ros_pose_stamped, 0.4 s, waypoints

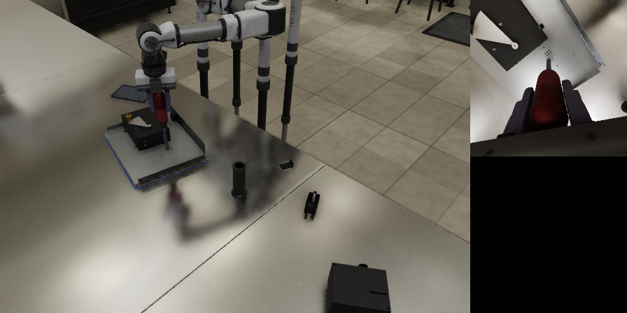R 695 126 188, -2 0 -100, -64 77 1, 36. Base. Camera 1429 884 856, -64 -42 -64, -55 83 0
pose: {position: {x: 0.6952, y: 0.1264, z: 0.1876}, orientation: {x: 0.342, y: -0.940, z: -0.003, w: 0.010}}
gripper: {position: 0.0357}
base: {forward: 0.0000, left: 0.0000, turn_left: 0.000}

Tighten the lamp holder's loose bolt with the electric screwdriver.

pose: {position: {x: 0.6953, y: 0.1264, z: 0.1845}, orientation: {x: 0.342, y: -0.940, z: -0.007, w: 0.010}}
gripper: {position: 0.0001}
base: {forward: -0.0001, left: -0.0006, turn_left: 0.000}
